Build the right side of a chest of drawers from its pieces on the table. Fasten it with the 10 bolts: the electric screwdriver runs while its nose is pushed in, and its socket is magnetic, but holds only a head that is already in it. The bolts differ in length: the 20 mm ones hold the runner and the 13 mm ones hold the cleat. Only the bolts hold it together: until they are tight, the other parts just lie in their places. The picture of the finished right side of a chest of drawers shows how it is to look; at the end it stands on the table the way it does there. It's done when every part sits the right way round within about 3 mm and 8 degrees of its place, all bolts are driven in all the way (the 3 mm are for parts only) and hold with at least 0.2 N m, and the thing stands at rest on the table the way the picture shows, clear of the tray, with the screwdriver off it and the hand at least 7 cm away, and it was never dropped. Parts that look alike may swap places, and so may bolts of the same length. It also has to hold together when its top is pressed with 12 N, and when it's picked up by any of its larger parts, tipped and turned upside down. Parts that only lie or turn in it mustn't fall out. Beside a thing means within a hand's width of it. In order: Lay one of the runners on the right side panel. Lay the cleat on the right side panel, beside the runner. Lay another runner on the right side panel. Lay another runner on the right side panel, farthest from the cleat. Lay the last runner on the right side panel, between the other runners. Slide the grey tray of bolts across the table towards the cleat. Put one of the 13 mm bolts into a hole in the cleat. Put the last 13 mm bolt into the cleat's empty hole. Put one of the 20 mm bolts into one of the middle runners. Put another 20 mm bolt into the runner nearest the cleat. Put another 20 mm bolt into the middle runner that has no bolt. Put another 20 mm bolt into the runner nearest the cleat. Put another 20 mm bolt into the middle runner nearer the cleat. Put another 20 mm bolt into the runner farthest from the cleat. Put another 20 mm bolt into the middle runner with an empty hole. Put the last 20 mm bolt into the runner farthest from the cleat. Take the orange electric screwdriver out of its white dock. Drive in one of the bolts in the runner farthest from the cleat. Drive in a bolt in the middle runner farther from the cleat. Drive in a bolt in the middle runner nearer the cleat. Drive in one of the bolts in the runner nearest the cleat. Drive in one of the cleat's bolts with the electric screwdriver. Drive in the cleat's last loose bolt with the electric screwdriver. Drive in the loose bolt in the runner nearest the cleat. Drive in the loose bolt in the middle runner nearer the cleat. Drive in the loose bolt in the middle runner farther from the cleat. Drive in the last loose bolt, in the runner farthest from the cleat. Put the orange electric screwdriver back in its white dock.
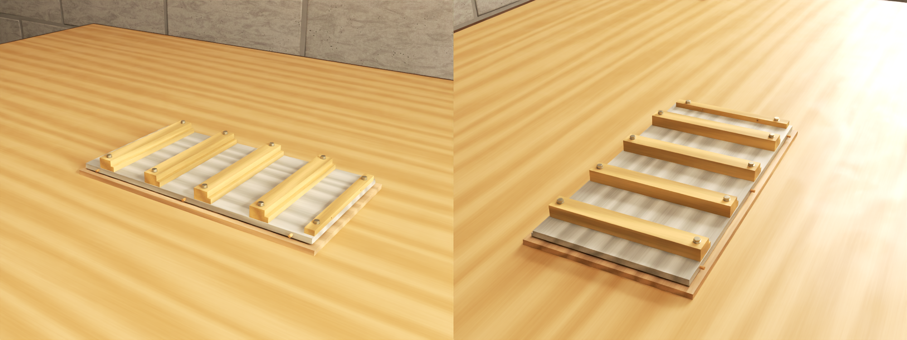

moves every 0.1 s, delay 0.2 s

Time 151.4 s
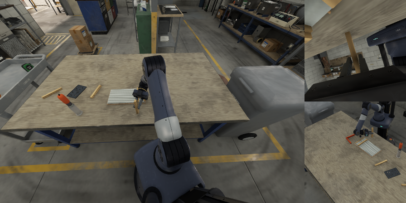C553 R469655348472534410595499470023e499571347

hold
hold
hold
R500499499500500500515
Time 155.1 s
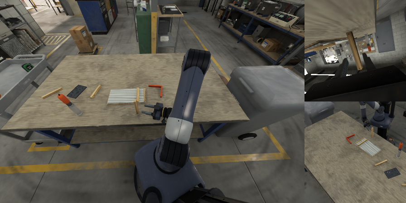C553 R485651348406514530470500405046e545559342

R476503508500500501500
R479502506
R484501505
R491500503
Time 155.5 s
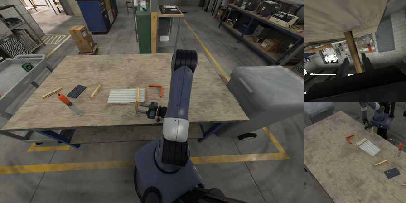C553 R475652352405513529471500404040e534561346

R497500500500501500503
R500500499
R501500499500500500494
hold
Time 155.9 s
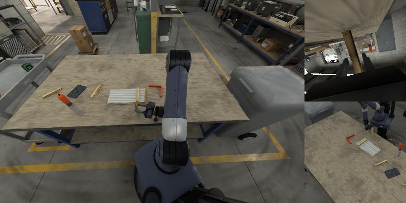C553 R468655350406513530469500405043e525563344

hold
hold
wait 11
R500499500500500500463
hold
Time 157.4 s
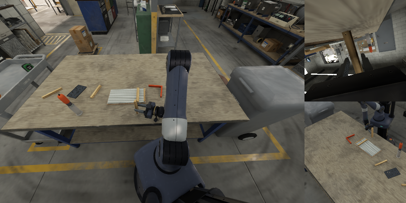C553 R468655350406513530469500405037e525564344

hold
hold
R500498500
R500491500
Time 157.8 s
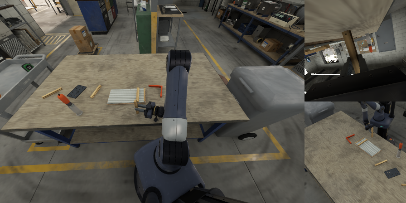C553 R468654350406513530469500405022e525563344

R498484501501498499500
R491483505502490498500
R484487509503483498500
R482491511504478496500
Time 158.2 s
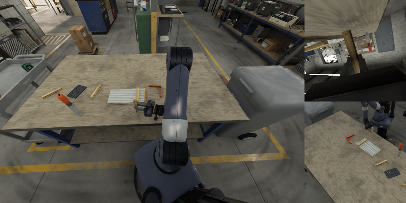C553 R471648353405514527473501404022e528557344

R483493511504476494500
R484495510505475493500
R485497510506475492500
R486499509507476491500
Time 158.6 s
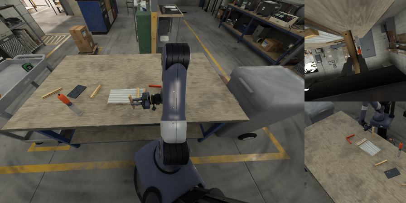C553 R460646355402520495506507400022e519553336

R487499509508477490500
R488499509509478489500
R489500509510478489500
R490501509510479489500
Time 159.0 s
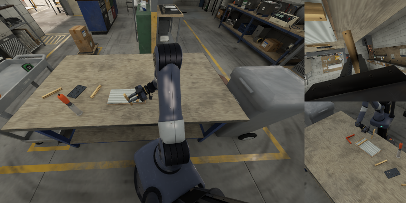C553 R454646360414536464543514411021e511554335

R491503511512480488500
R492504511513481488500
R493504512514481487500
R492506513516482487500
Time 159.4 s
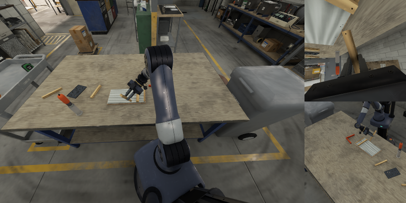C553 R449647364437557448571516432021e503555335

R491507514517482488500
R491507514518484489500
R490507515520485489500
R490508516520485490500
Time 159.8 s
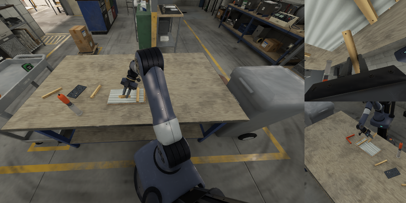C553 R446650370464579450590514458021e495557334

R489508517521486490500
R488508519522487491500
R485508520523488492500
R484509522523489494500
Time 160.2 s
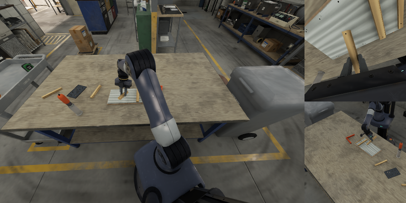C553 R441654378487595472598508482021e487557331

R483511523523489495500
R484515521520491496500
R488518515514494498500
R494518508508497500500
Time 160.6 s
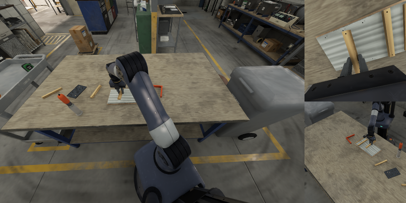C553 R434659388499600503600501501021e479558327

R499515502
R501508499
hold
hold
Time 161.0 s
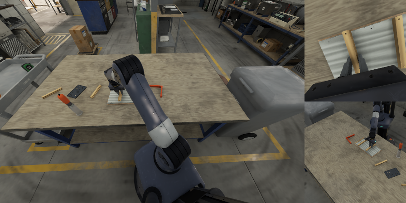C553 R431666391499599513600500505021e475561327

R501499499
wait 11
R502500499
R502502498500500499500
R502504498
R502506498
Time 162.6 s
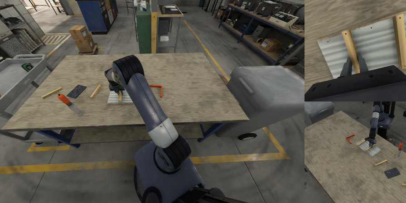C553 R431667391499599513600500504021e475562328

R502505499
R501503500
R501502500
R501501499
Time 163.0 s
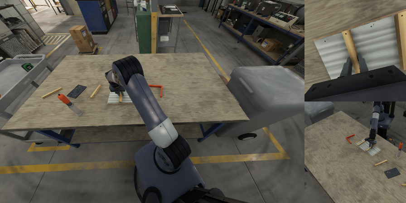C553 R432669390500599513600499504021e475562328

R501501499
R501502499
R501502499
R501502499
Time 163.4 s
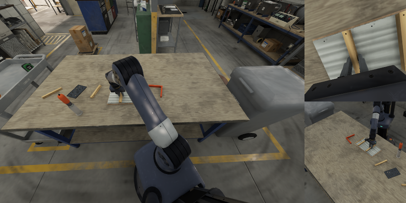C553 R432670391500599513600499504021e474563328

hold
hold
R501502500
hold
hold
R500502499
hold
R501501499
hold
hold
R501502499
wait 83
R501502499499500500515
R501501499499500500505
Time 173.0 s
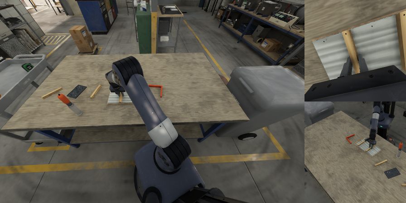C553 R432670391500599514600499504021e474563329

hold
hold
R501500499500500500509
hold
R501497500
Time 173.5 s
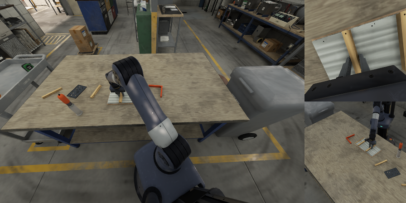C553 R432671391500599513600499504026e474563329

R500489500
R501481502500502501504
R503479508499508501500
R506482515498516502503
